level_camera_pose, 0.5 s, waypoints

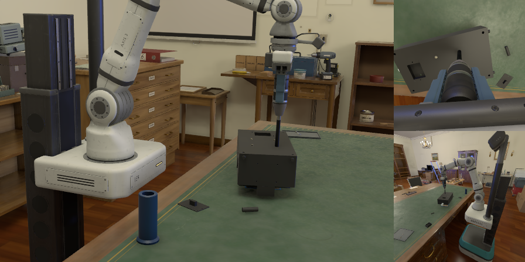R 225 205 1253, 0 100 0, -22 0 -98, 37. Base. Camera 461, 1 24 97, 100 -3 0
R556551563500600500478500402037 B500500500

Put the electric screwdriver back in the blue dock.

R543544550500600501469500405000
